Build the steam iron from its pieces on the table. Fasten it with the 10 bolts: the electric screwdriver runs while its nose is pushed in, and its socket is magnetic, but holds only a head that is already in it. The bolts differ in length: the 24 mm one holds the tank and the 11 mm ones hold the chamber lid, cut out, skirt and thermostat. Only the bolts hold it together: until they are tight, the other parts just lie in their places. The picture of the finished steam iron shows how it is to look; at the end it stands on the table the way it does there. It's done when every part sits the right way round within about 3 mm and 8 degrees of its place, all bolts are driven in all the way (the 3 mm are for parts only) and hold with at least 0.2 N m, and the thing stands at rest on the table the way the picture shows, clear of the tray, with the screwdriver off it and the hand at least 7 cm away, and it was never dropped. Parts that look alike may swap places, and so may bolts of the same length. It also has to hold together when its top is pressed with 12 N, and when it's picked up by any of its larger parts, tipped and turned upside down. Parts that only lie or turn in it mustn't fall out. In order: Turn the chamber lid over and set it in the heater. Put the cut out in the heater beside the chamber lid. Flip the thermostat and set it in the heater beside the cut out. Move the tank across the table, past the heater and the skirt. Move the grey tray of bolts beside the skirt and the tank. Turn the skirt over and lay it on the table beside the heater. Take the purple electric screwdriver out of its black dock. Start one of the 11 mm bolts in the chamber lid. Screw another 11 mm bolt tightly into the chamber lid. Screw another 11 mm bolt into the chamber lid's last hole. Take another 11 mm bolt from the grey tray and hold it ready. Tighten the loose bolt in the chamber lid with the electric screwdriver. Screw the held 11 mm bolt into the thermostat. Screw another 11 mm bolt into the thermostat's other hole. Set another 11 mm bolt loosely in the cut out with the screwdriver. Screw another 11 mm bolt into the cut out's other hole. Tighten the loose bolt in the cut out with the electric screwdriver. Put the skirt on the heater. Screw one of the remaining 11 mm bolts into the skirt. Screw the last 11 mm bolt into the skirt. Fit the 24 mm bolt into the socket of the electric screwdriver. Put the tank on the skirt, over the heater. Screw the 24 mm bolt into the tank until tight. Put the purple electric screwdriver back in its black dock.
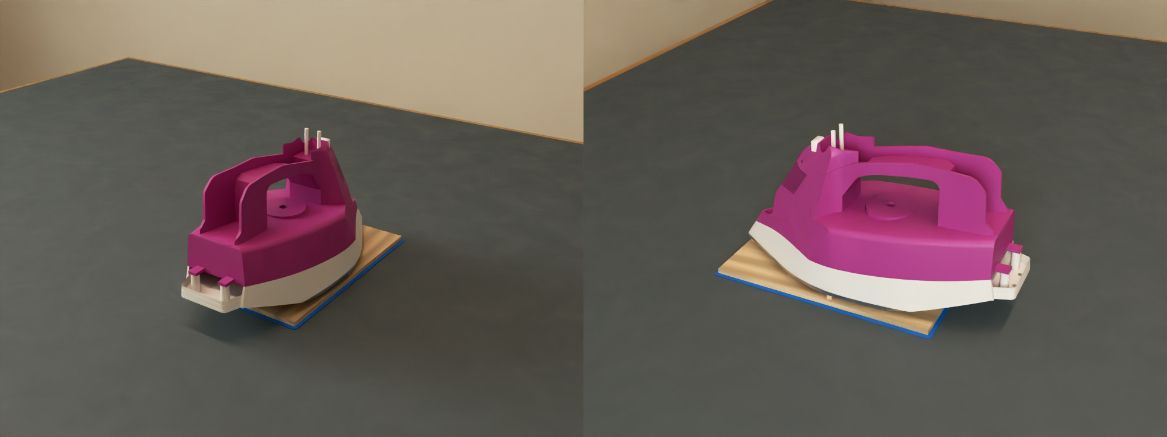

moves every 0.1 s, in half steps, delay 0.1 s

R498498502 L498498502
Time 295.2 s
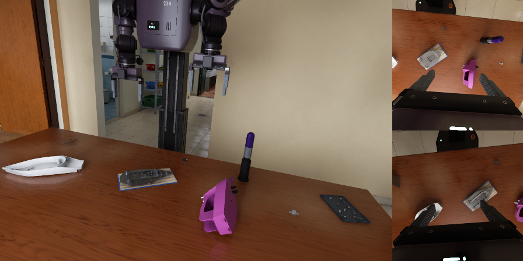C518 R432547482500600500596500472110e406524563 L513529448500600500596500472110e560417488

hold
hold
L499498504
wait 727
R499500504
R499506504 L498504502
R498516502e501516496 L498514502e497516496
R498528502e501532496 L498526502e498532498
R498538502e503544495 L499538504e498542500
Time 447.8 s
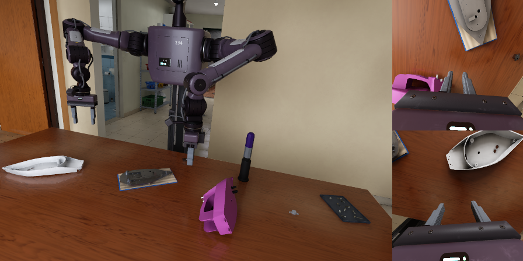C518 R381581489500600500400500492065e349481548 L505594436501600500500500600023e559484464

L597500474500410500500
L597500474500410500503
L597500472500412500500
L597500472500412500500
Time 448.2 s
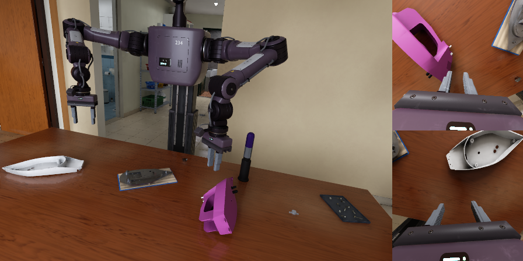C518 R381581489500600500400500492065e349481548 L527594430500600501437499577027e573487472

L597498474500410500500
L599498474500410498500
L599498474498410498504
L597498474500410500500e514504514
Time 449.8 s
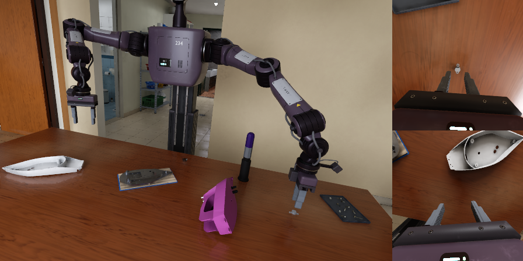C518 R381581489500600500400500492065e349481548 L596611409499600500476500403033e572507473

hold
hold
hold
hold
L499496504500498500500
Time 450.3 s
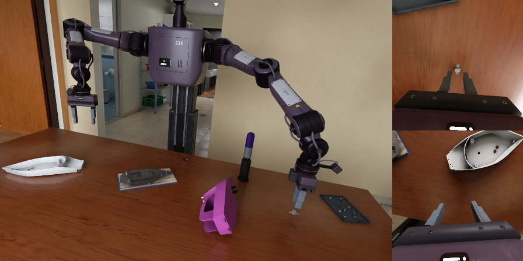C518 R381581489500600500400500492065e349481548 L597611409500600500475500403027e571508473

hold
hold
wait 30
L497500505
L497510505
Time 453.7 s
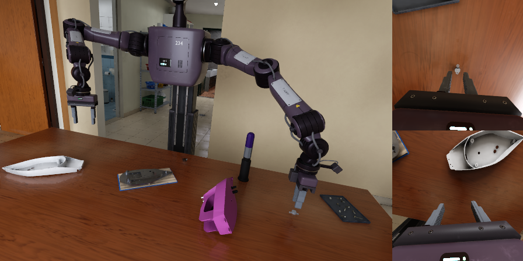C518 R381581489500600500400500492065e349481548 L597611409499600500476500403027e571508473

L499522504500500498500
L499528504
L499526504
L499522504
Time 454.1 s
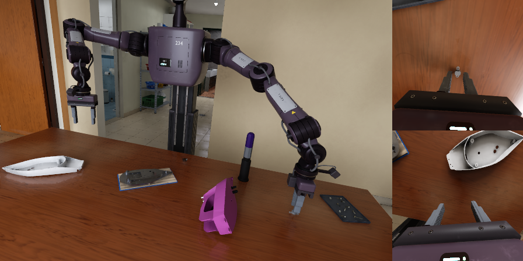C518 R381581489500600500400500492065e349481548 L597617409500600500476500403027e567512472

L497516505
L497508505
hold
hold
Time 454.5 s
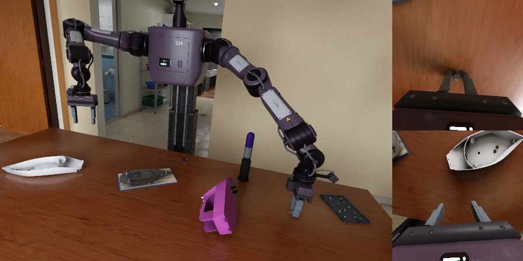C518 R381581489500600500400500492065e349481548 L597620409500600500476500403027e563517471

L499496504500500500473
hold
hold
hold
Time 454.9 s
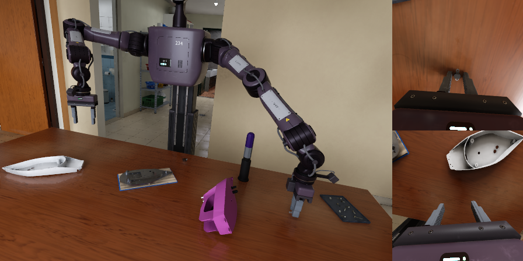C518 R381581489500600500400500492065e349481548 L597620409500600500476500403026e562517471

hold
hold
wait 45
L497488507
L497474507
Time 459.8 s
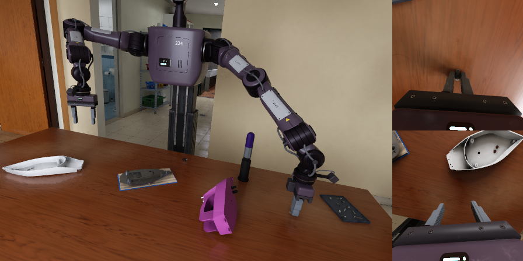C518 R381581489500600500400500492065e349481548 L597620409500600500476500403015e562517471

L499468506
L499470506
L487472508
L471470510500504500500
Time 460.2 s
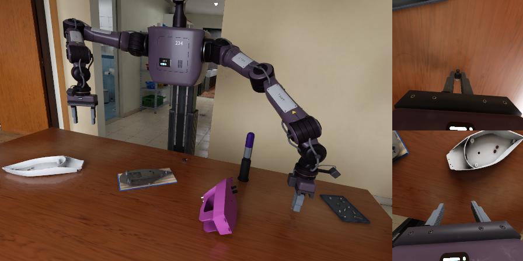C518 R381581489500600500400500492065e349481548 L597615409500600500476500403015e567512472

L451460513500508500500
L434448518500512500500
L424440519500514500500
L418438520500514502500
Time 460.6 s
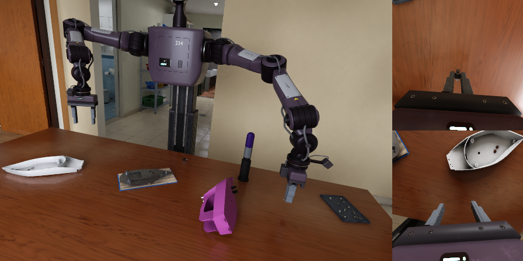C518 R381581489500600500400500492065e349481548 L587607411501600500471500404015e579502477

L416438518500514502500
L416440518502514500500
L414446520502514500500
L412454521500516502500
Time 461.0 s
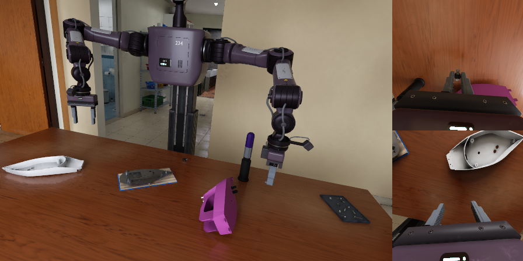C518 R381581489500600500400500492065e349481548 L569594415501600499461500408015e585496482

L408462521500516502500
L402472524500516500500
L400480522500518500500e472492472
Re500504498 L400490520500518500500
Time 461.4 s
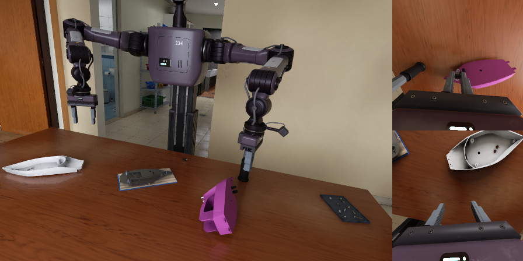C518 R381581489500600500400500492065e349481548 L549585419500600499450500413015e584494481

L400498520500518500500e461500465
L402500524502518500500
L400494520500518502500e450490461
L402500524500518502500e442480460
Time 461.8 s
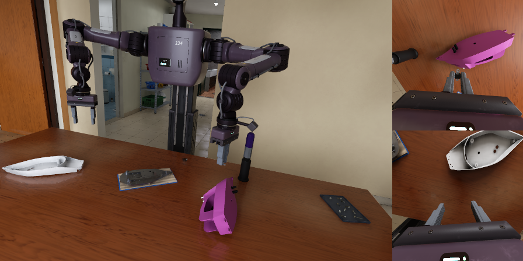C518 R381580489500600500400500492065e349481548 L527584423501600500439500421015e576493474

Re501500496 L404498522500516500500e436476461
L402500522500516500500
L402502522500518502500
L400500522500518502500e423486469
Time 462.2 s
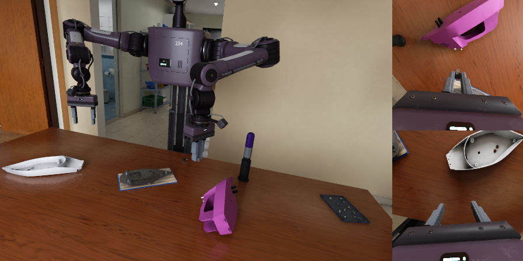C518 R381581489500600500400500492065e349482548 L506585428501600500429500430015e563490466

L404508524500518500500
L404512522498518500500
L406522523500516502500e415514482
Re501504496 L408528521500516502500
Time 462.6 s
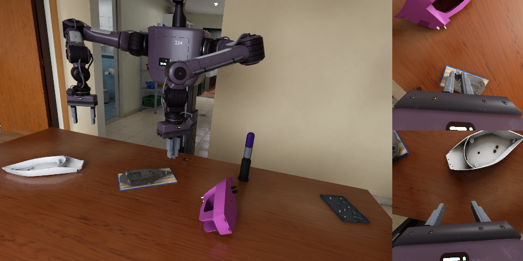C518 R381581489500600500400500492065e349481548 L484586432500600500420500440015e546489460

L410534519498516500500e410522493
Re502510498 L414540520500516500500
L412536519500516502500
L412544521498516502500
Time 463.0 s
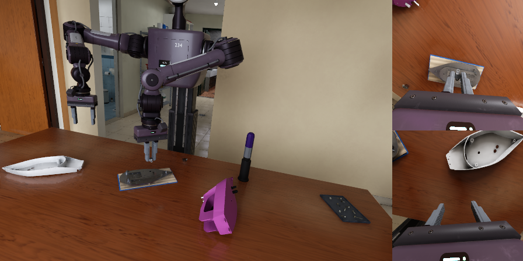C518 R381581489500600500400500492065e349483549 L463594436500600500413500451015e527493458

L422550519498514500500
L434548516498512500500
L455546512500508502500
L482540505500504502500e468538517
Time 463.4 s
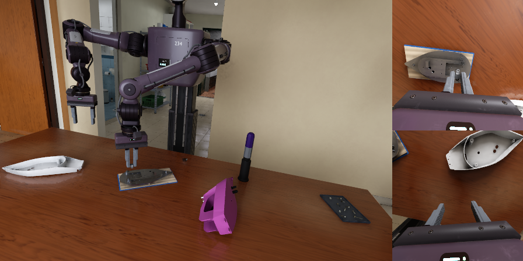C518 R381581489500600500400500492065e349482548 L445604440500600500408500460015e508500462

L502526500
R504498501500498500500 L506510501
hold
R500498502
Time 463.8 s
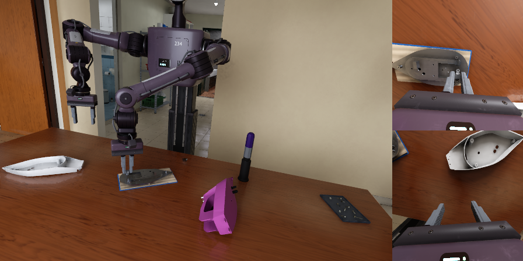C518 R381581489500600500400500491065e349482548 L443611440499600500408500462015e505505464

hold
hold
hold
hold
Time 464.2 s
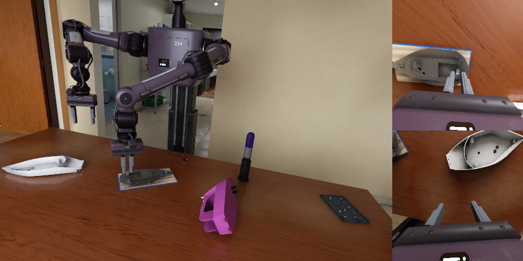C518 R380581489500600500400500491065e349482548 L443611441499600500408500462015e504505464

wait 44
L502500502
L502508502
L502520500500502500500
L502520500
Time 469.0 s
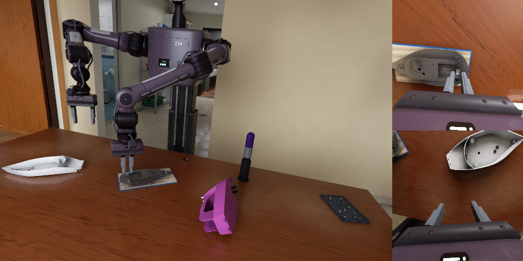C518 R381581489500600500400500491065e349482548 L443612440499600500408500462015e504506464

L502514502
L502508502
L504506501
L504504501
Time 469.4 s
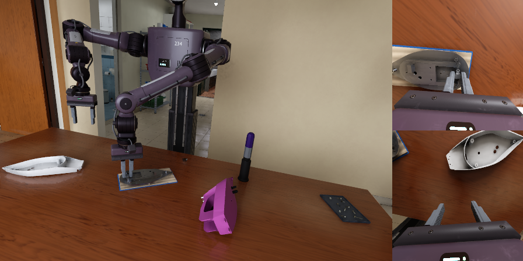C518 R380581489500600500400500491065e349482548 L443615440500600500407500463015e503508466

hold
hold
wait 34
L503498504
hold
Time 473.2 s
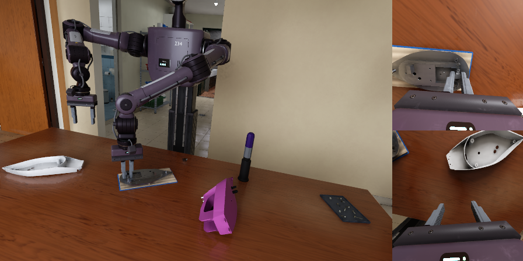C518 R381581489500600500400500491065e349482548 L443616440500600500407500463015e503509466

L503498504
hold
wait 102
L502498502500500500515
L502498502500500500508
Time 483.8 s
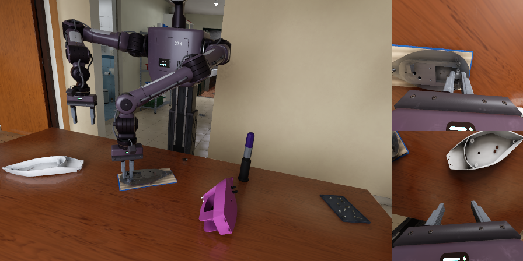C518 R381581489500600500400500491065e349482548 L443616440500600500407500463015e503509466

hold
hold
hold
L502486502
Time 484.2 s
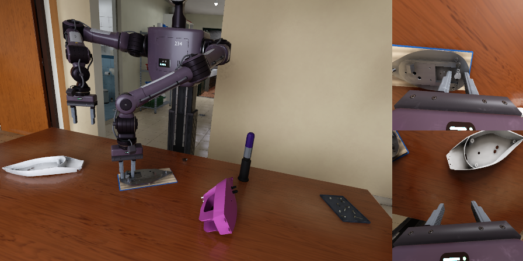C518 R381581489500600500400500491065e349482548 L443616440500600500407500463030e502509466

L502474502
L504464501
L503462504
L503466504
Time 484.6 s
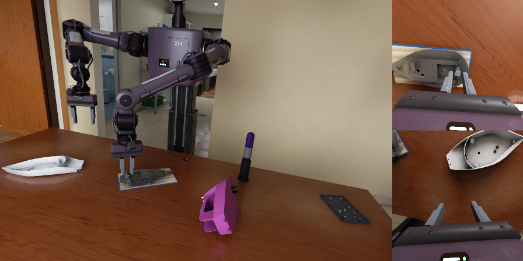C518 R380581489500600500400500491065e349482548 L443611440500600500407500463023e504506464

L505474503500502500500
L516486516500508500500
L531494532500516498505
L549498548500524498500
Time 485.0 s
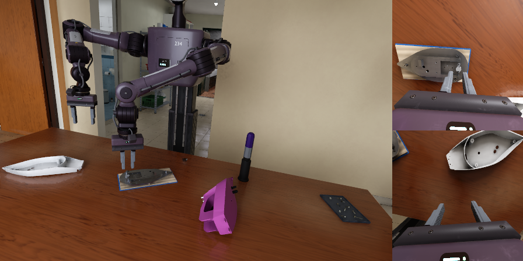C518 R380581489500600500400500491065e349482548 L444606442500600500406500465023e507503463

L561500558500530498510
L568502565500532498500
L568500567502534498514
L568500569501536496500e544484494
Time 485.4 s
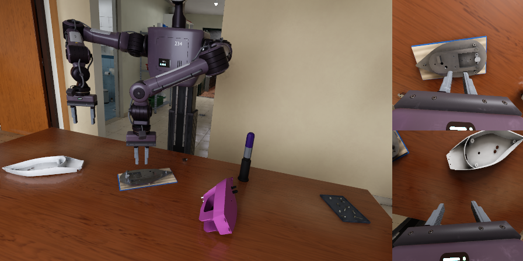C518 R381581489500600500400500491065e349482548 L456606454501600499401501486032e519500459

L568500569501536496500
L568500569499536496500
L570502567500534498503
L570502567500534498500
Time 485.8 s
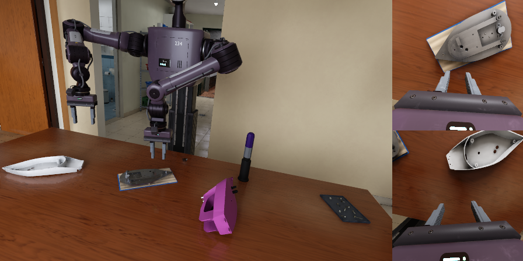C518 R380581489500600500400500491065e349482548 L471606468504600499401504513037e530497458

L568500565499536496500e528490500
L566500565499536496500
L566500565499534496500
L563502562500532498500
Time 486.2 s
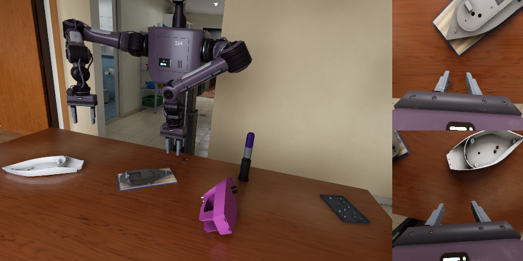C518 R381581489500600500400500491065e349481548 L485606483505600497408506539040e537495459

L554506551500528498506e533522507
L533516532500516498500
L514524514
L504516501
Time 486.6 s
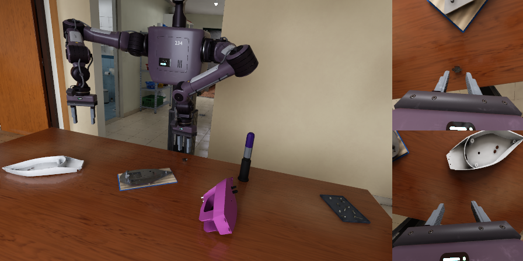C518 R381580489500600500400500491065e349481548 L496608493506600495418507556040e543499460

L500504500500500500497
hold
L502500502
hold
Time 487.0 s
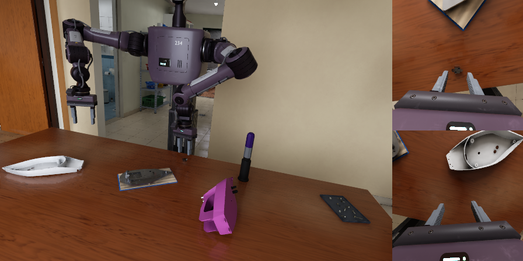C518 R380581489500600500400500491065e349481548 L496610493506600495418508556046e543500460

hold
hold
hold
hold
L502498502
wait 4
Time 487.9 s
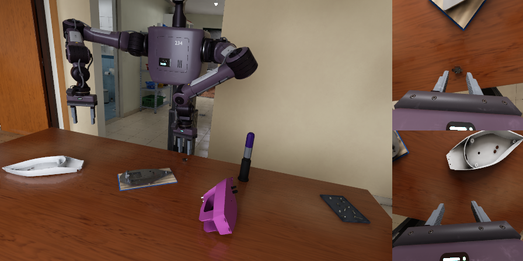C518 R381581489500600500400500491065e349481548 L496610493506600495418508556043e543500460

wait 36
L502504502e506508501
L502516502502500500500e515524506
L504526501e520534509
L506528499
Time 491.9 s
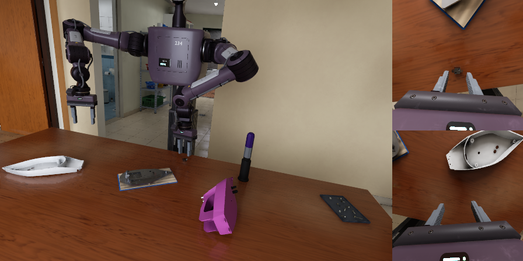C518 R381581489500600500400500491065e349481548 L496613493506600496418507556043e544503461

L506528499
L502524500e505520505
L502520500
L502510502
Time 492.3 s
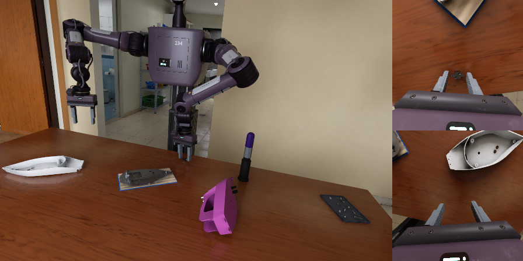C518 R381581489500600500400500491065e349481548 L497619493506600496418507556043e546508462

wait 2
L502500502500500500460
L502500502500500500460
L502498502500500500460
hold
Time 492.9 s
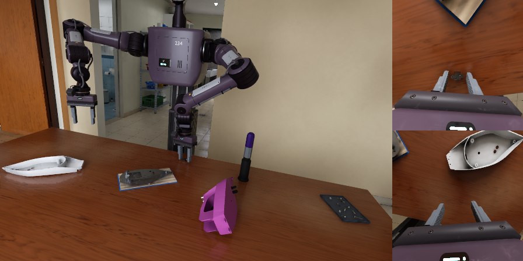C518 R381581489500600500400500491065e349481548 L497620493506600496418507556043e546509462

L502500502500500500490
L502500502500500500490
L502500502500500500490
L500500500500500500490
hold
